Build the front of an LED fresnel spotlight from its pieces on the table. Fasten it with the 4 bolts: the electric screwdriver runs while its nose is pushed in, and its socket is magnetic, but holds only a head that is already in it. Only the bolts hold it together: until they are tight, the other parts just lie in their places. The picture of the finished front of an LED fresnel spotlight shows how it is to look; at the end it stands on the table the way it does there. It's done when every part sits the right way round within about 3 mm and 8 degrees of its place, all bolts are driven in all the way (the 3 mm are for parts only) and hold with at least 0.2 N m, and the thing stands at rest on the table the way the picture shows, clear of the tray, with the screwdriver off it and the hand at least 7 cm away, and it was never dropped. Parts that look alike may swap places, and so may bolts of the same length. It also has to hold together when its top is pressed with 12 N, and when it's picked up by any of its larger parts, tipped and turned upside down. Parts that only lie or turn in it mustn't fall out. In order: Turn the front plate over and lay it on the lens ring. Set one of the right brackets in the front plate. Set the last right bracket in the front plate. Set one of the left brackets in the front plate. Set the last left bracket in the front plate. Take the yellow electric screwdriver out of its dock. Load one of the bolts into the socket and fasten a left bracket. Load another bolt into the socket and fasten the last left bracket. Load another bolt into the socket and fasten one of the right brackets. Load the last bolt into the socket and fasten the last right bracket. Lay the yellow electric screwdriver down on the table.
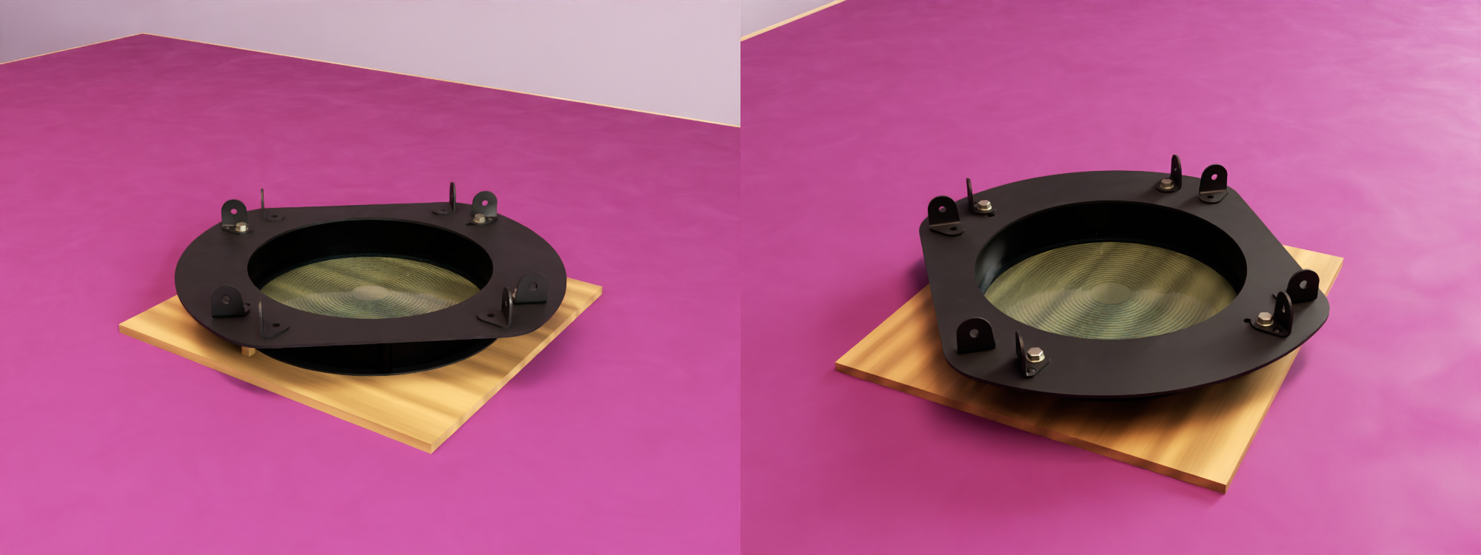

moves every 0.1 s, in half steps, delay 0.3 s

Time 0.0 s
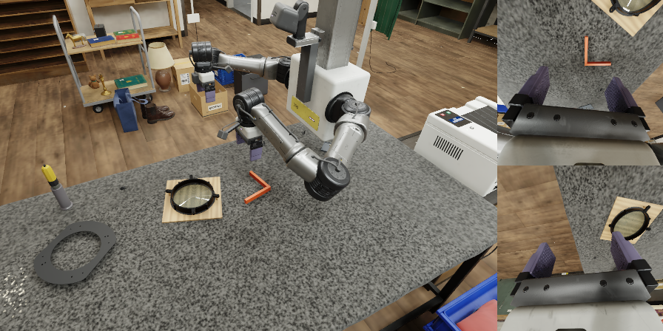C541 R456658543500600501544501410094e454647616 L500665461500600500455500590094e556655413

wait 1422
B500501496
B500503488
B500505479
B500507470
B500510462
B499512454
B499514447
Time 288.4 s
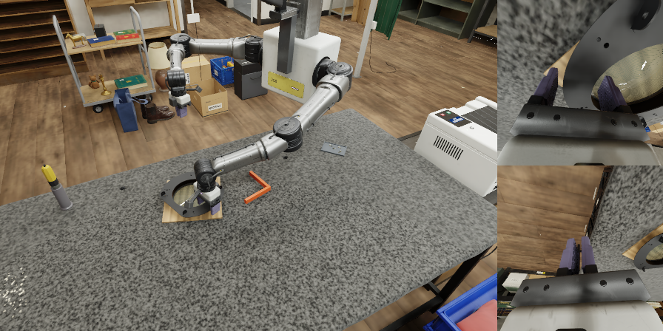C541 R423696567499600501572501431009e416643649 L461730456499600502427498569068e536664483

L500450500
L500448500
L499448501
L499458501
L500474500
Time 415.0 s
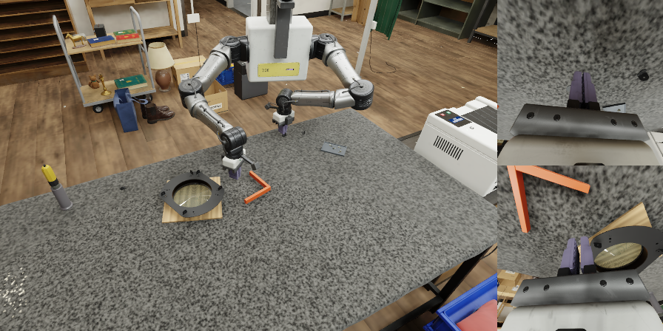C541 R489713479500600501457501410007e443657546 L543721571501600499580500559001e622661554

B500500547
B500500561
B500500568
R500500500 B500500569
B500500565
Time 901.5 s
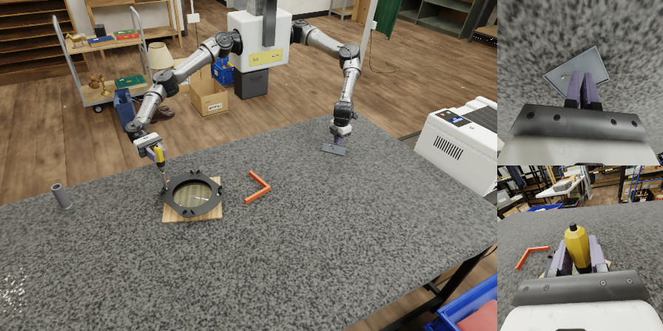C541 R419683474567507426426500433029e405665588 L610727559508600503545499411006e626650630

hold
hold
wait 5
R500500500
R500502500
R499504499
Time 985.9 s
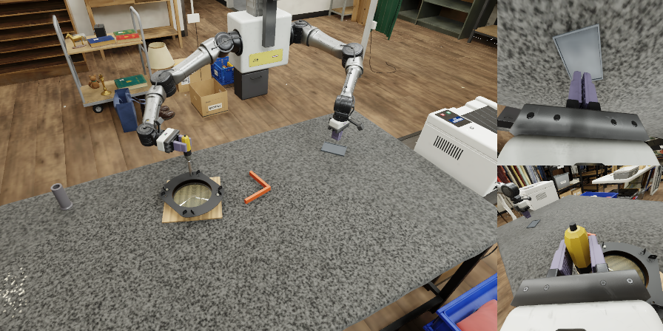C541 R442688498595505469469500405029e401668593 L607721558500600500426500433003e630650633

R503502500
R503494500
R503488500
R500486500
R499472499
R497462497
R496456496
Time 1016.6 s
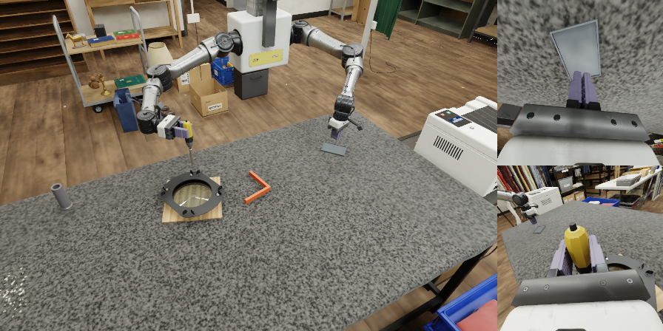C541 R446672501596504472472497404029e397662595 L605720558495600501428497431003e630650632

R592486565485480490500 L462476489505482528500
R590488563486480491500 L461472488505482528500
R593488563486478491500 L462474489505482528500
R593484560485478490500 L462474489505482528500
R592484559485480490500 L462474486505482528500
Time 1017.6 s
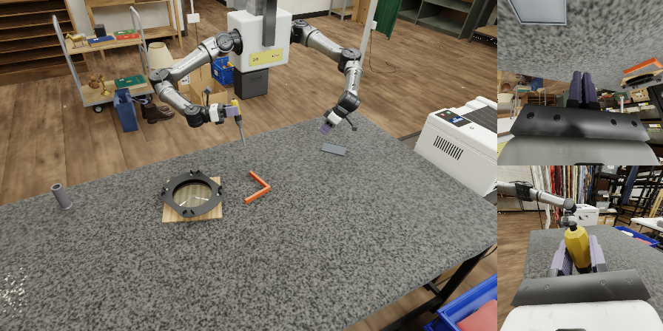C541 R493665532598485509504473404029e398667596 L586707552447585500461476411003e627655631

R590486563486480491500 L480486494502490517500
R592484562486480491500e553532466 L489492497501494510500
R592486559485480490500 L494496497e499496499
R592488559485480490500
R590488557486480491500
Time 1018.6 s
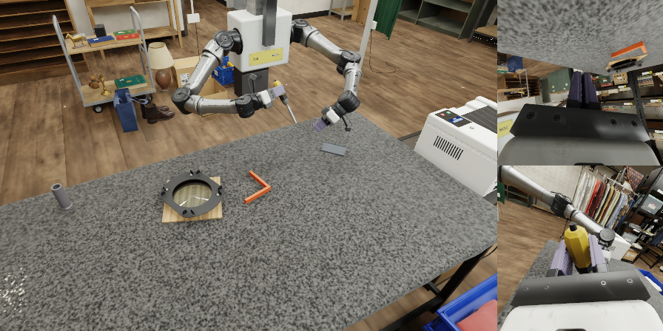C541 R539658565585477547529447421029e426683581 L578702550432573495478472407003e626658631

Re509498492
hold
R499500499
hold
hold
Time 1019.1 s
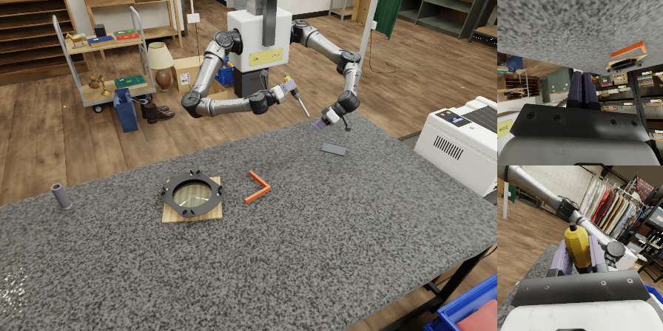C541 R549657572581477554533442426029e437686577 L578702550432573495478472407003e626658631

B500500498
B503500489
B507500473
B512500455
B516501440
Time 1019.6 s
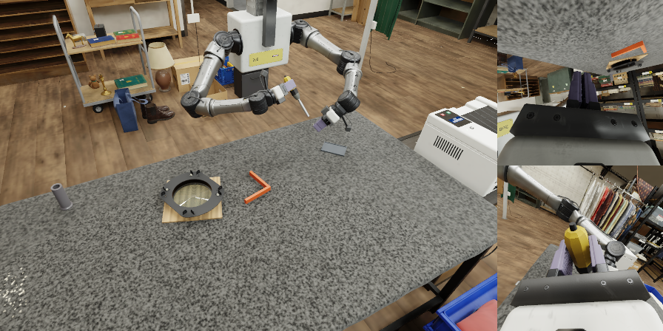C541 R549657572581477554533442426029e437686577 L578702550432573495477472407003e627659631

B518501433
B519502432
B517503437
B514503447
B509502463
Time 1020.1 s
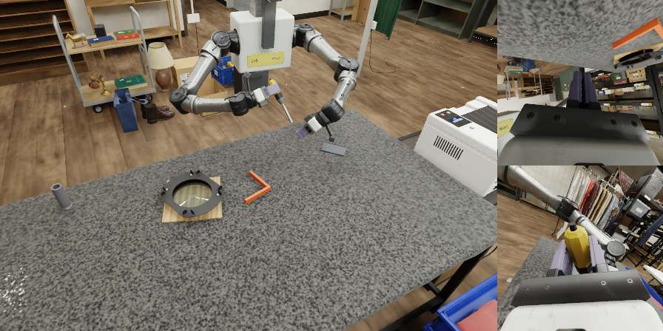C541 R529657561590477538518442421029e422686585 L554702534432573508460472413003e618659608

B504501482
B502501489
B505502480
B510503461
B514505445
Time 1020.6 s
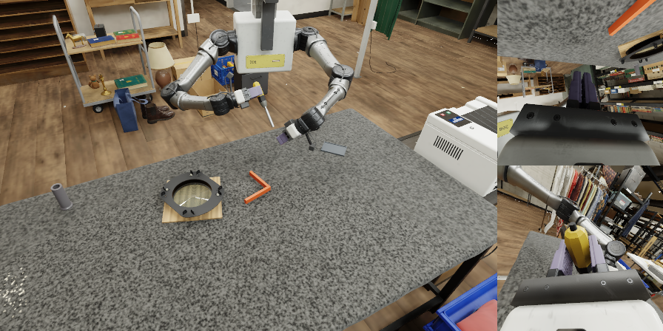C541 R514657555594477525507442419029e410686597 L534702525434573517448472419003e607659587

B515506435
B516507431
B515508433
B513508442
B510506456
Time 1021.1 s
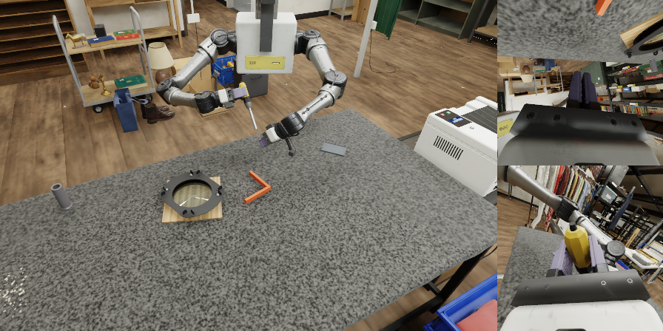C541 R497657553597477508493442419029e402686609 L512702520437573528436472429003e595659571

B506504473
B504503488
B510507494
B522516490
B534527483
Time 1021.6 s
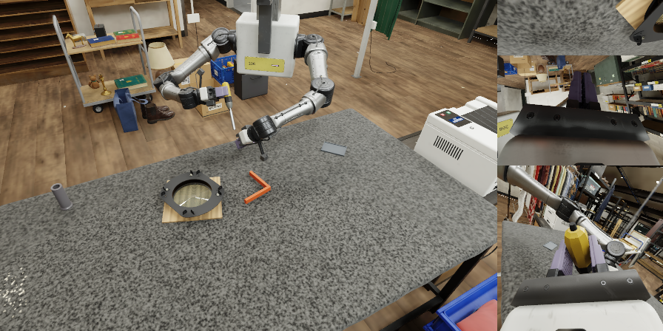C541 R480657553597477493480442421029e395686626 L489702518443573538425472440003e578659553

B542534478
B545537476
B543537477
B537532480
B527524485
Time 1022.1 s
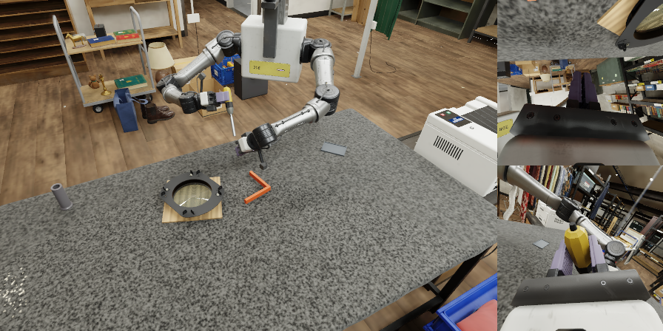C541 R483657539596477488476442422029e400686618 L490702503445573541422472444003e580659537

L497500503 B514513492
B507507496
B511510493
B522521486
B533532480
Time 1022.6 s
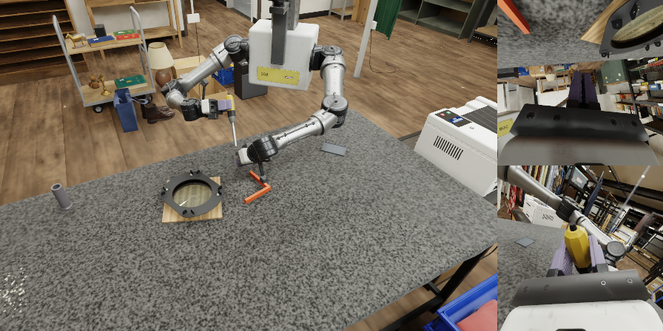C541 R485657524596477483472442424029e408686606 L491701488447573544419472449003e582659514

B540540477
B541542476
B537540477
B530533480
B521523486
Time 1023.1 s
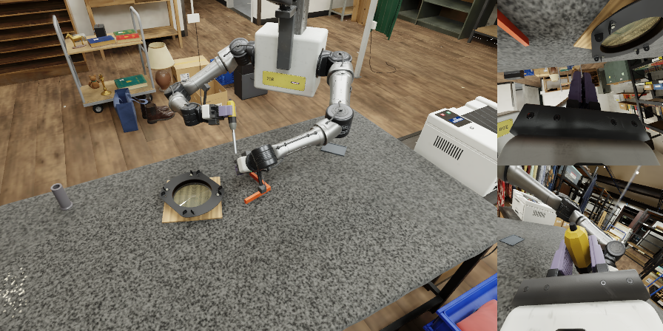C541 R487657510594477477467442426029e414686598 L491701474450573547416472453003e583658497

B509511494
hold
hold
hold
hold
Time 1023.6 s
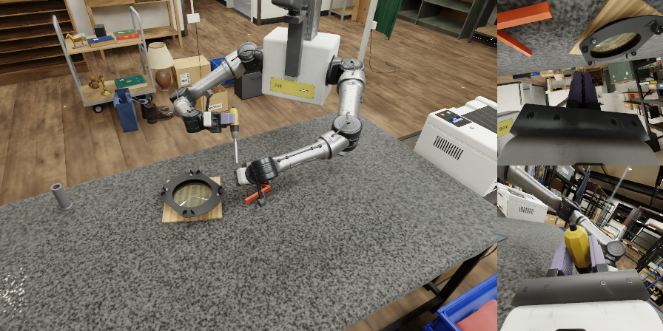C541 R490657497593477472464441427029e422686588 L492701461452573549414472458003e585659477

hold
hold
hold
hold
hold
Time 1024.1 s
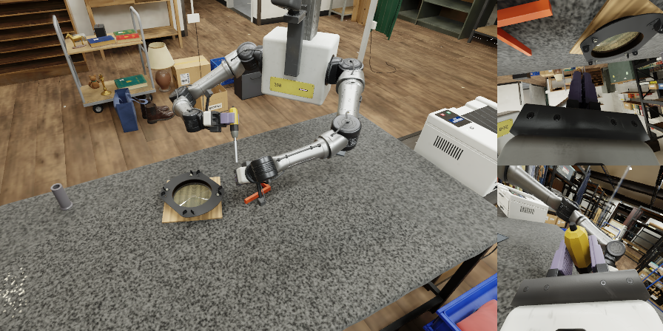C541 R490657499593477472464442427029e422686588 L491702462452573549414472458003e585659478

hold
hold
hold
hold
hold
hold
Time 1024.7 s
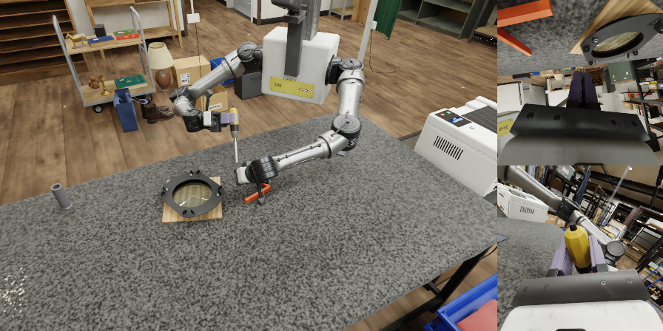C541 R490657499593477472464442427029e422686588 L491702463452573549414472458003e585659477

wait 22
R501500499
R503504494 L504500496
R507510487500498500500 L506502494
R506520480 L506502494500498500500
R505526476
R502524479
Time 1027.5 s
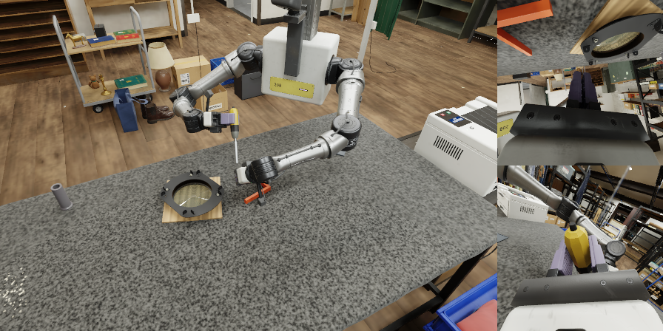C541 R490658498593477472464442427029e422686588 L492702462452573549414472458003e585659477

R502514487
R500506494
hold
hold
hold
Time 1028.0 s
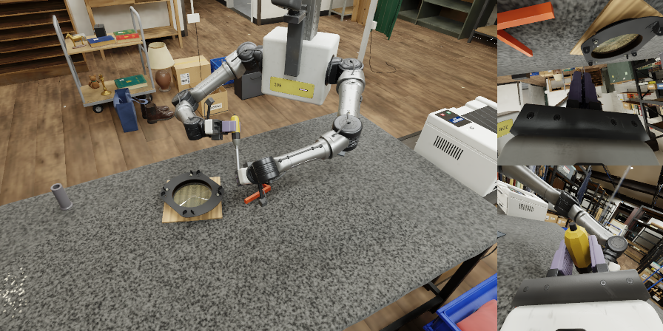C541 R491663494593477473465442427029e425688584 L492702462452573549414472457003e586659477

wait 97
L497498500
L496494504501500501500
L494490506
L497490506503500500500
L500492503
hold
L499496501
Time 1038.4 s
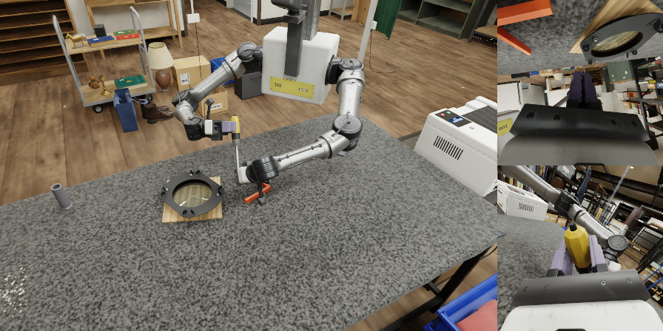C541 R491663494593477473464442427029e425689584 L491701463451572549414472457003e586659477

L500496503
L500496503500498503500
L500496503498492507500
L500498503500486511500
L500498503500484514500
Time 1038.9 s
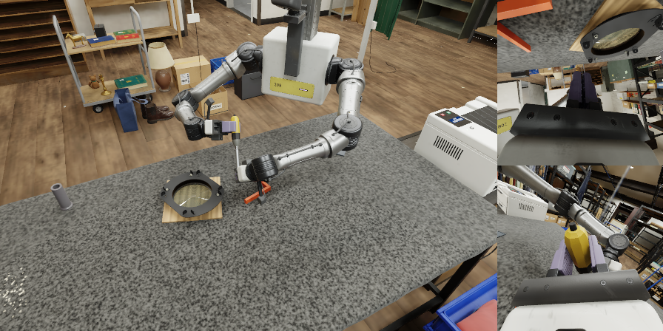C541 R491663494593477473464442427029e425689584 L491700463452572550414472456003e586658477

L500498503500484514500
L499498501500484514500
L499498501500486514500
L499498501500486514500
L499496501500484514500
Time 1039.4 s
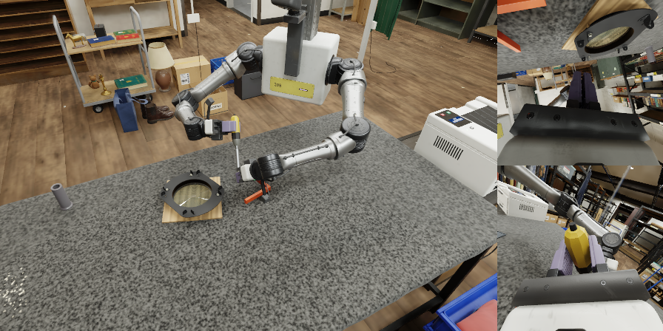C541 R491663494593477473465442427029e425689584 L491700464440568543422465448003e593660476

L501496501500484514500
L501496501498484516500
L501496501498484516500
L500498503500484514500e527504499
L500498503500484514500
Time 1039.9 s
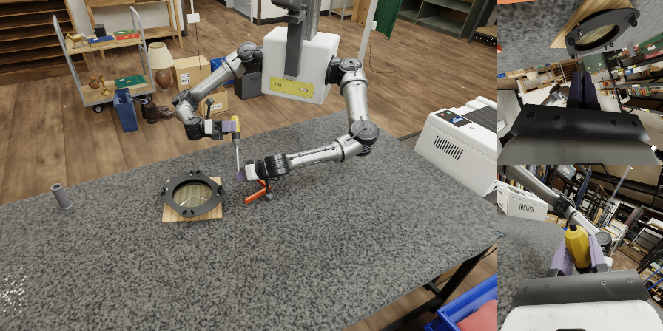C541 R491662494594477473465442427029e425689584 L491700464427560533435456438003e601663476

L500498503500488511500
L500496503498494507500
hold
hold
L499496501501500501500
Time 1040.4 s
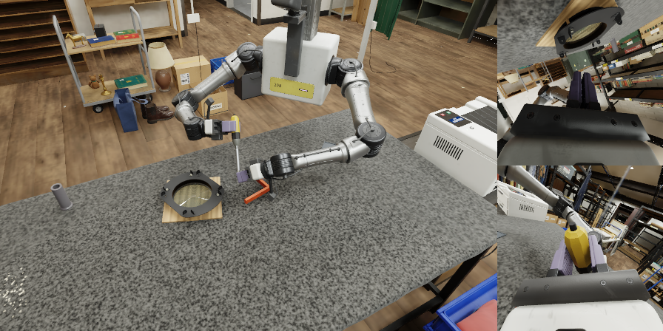C541 R491662494593477473465442427029e425689584 L492700464417552521450448431003e608665476

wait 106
L499498501
L499500499
L499502499
L500504497
hold
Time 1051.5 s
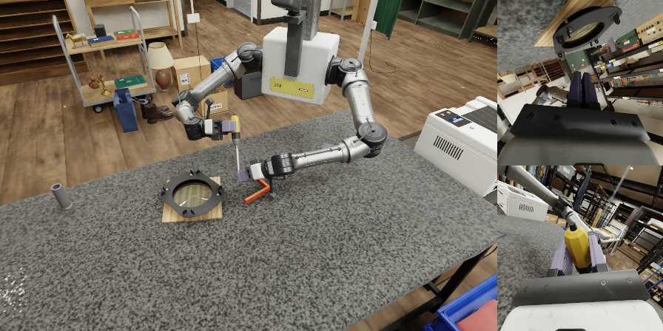C541 R491662494593477473464442427029e425689584 L492700464416551520452447430003e608665476

hold
hold
hold
hold
hold
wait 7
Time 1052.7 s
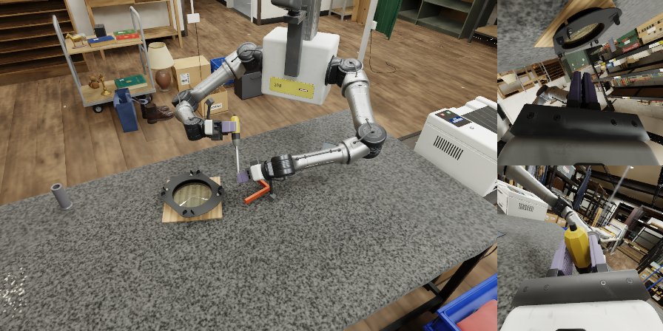C541 R491663494593477473464442427029e425689584 L492700463416550520451447430003e608666476

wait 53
L499500501
L500500503
L500498503
L500496503500502497500
L499496501500506494500
L499498501502512490500
L499498501500516489500
L500498503502516487500
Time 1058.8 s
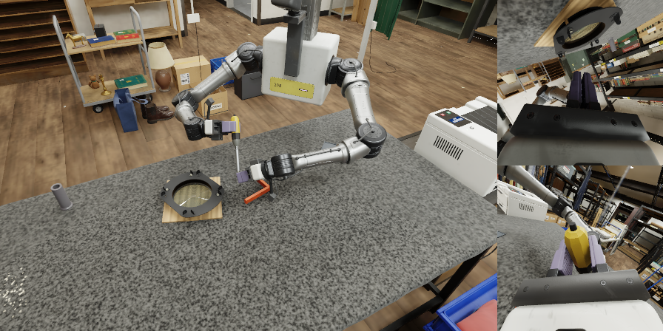C541 R491663494593477473464442427029e425689584 L492700464416551521451447431003e608666476

L499498501502514487500
L499498501503514489500
L497498503502516490500
L499498501500516489500
L499498501502516487500
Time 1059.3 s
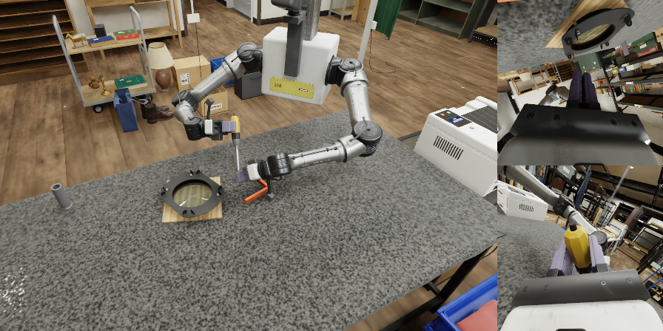C541 R491663494593477473464442427029e425689584 L492700464425559530438454437003e603663476

L500500497502514487500
L500500497502514487500
L501500499500516489500
L500500500502516487500
L500500500500512489500
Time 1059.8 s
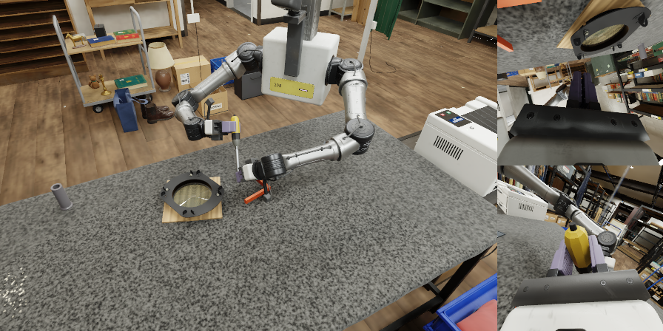C541 R491663493593477473464442427029e425689584 L491700464436565541425462445003e595661476

L499500501499508493500
hold
hold
hold
hold
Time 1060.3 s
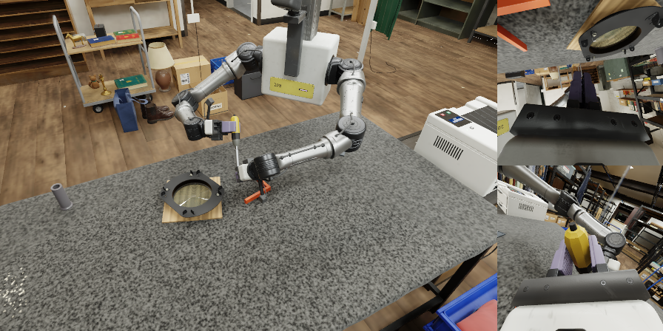C541 R491663494593477473464442427029e425689584 L491699464448571548416470454002e589659477

hold
hold
hold
hold
hold
hold
hold
hold
hold
hold
hold
hold
hold
hold
hold
R500498500497500500500
hold
hold
L500500500
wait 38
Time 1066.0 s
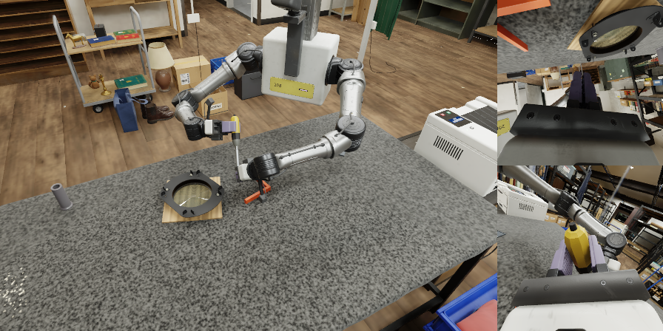C541 R491663494593477473465442427029e425689584 L491699464448571548416470455002e588659477

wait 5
L500502500500500500514
L500502500500500500508
hold
L500500500
hold
hold
L502498496
L510494482
L525488465500500500540
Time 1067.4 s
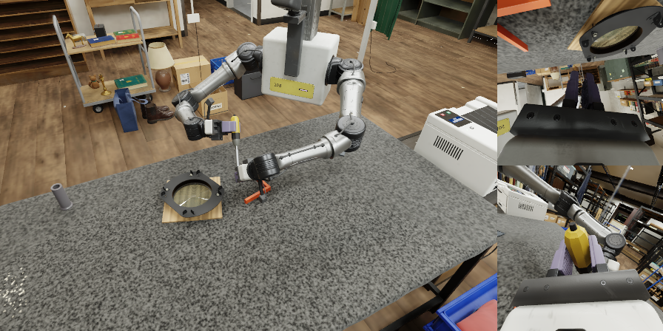C541 R491663494593477473464441427029e425689584 L491700464448571548416470455010e588659477

L545476452500500500540e524482494
R496500493503502500500 L564468445500500500540
R480506470511508497500 L576468447500500500540
R460512447520514498500 L577474457501500499540
R449514435524518496500 L560480470500500500540
